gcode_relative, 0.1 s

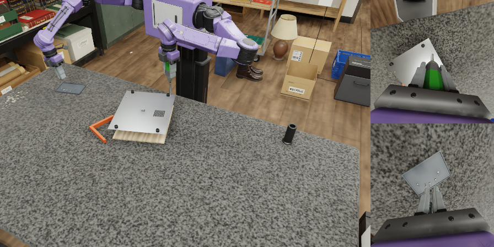R 563 -401 95, -7 19 -98, -13 97 20, 10. L 355 197 234, -2 0 -100, 18 98 0, 33. Base. Camera 1252 941 919, -62 -45 -65, -60 80 1

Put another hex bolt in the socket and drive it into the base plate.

T1 G91 G1 X4.1 Y-5.4 Z-7.4 A-2.5 B-1.6 C2.5 S9.8
T2 G91 G1 X-0.2 Y0.0 Z-2.3 A0.0 B0.0 C0.0 S23.2
